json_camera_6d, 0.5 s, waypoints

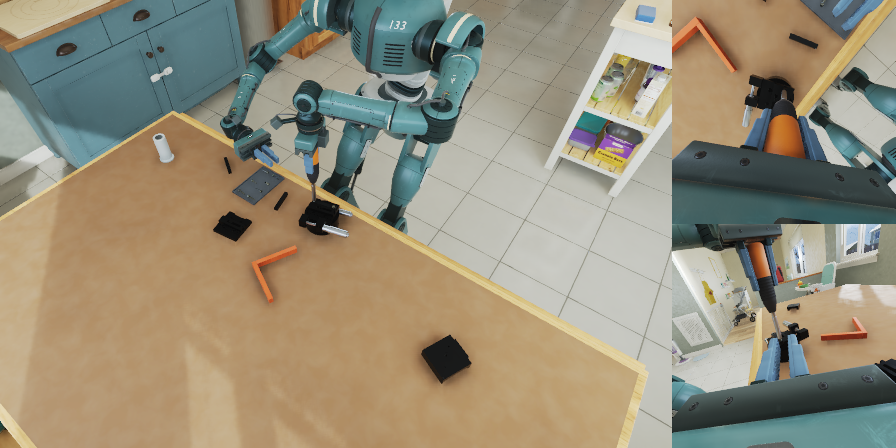R -190 -189 1293, 68 58 -44, -73 53 -43, 13. L -65 -163 1173, 0 64 77, 29 -74 61, 35. Base. Camera 1019, 0 -64 -77
{"right": {"position": [-0.190, -0.189, 1.293], "rotation": [0.019, -0.620, -0.784, -0.731, 0.526, -0.434], "gripper": 0.013}, "left": {"position": [-0.065, -0.163, 1.173], "rotation": [-0.958, -0.223, 0.182, 0.288, -0.739, 0.609], "gripper": 0.035}, "base": [0.000, 0.000, 0.000]}

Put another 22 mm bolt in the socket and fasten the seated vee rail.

{"right": {"position": [-0.190, -0.189, 1.293], "rotation": [0.018, -0.621, -0.783, -0.731, 0.526, -0.434], "gripper": 0.013}, "left": {"position": [-0.065, -0.159, 1.179], "rotation": [-0.958, -0.224, 0.181, 0.288, -0.739, 0.609], "gripper": 0.026}, "base": [0.000, 0.000, 0.000]}
